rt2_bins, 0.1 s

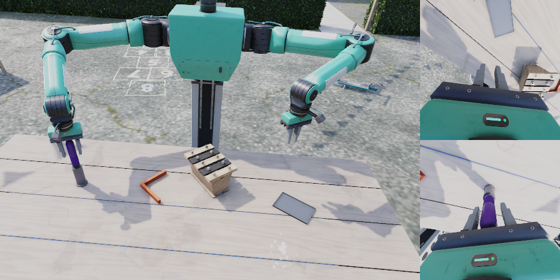R 563 -485 928, 0 0 -100, 42 -91 0, 48. L 481 371 1012, -1 0 -100, 50 -86 0, 22. Base. Camera 1412 95 1659, -81 -4 -59, -7 100 4

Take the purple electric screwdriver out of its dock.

0 128 128 128 128 128 128 143 128 128 128 128 128 128 202 128 128 128
